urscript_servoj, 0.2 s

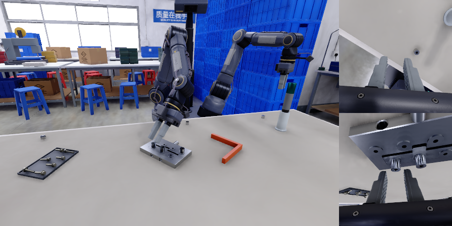R joints -51 38 -57 104 -41 40 -89, 517 -302 53, 33 -57 -75, 86 51 0, 26. L joints -24 -6 -37 93 -23 87 17, 332 401 172, 1 0 -100, 50 -86 1, 25. Torso joints 309. Base. Camera 1078 -380 369, -91 21 -36, 23 97 0
servoj([-0.8840, 0.6654, -0.9961, 1.8120, -0.7094, 0.6896, -1.5542]) # right
rq_move(194) # right
servoj([-0.4206, -0.1119, -0.6472, 1.6255, -0.4066, 1.5220, 0.3024]) # left
rq_move(196) # left
set_torso([0.309])
set_base([0.000, 0.000, 0.0000])

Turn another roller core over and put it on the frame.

servoj([-0.8643, 0.5559, -0.9465, 1.7936, -0.6533, 0.7827, -1.6619]) # right
rq_move(185) # right
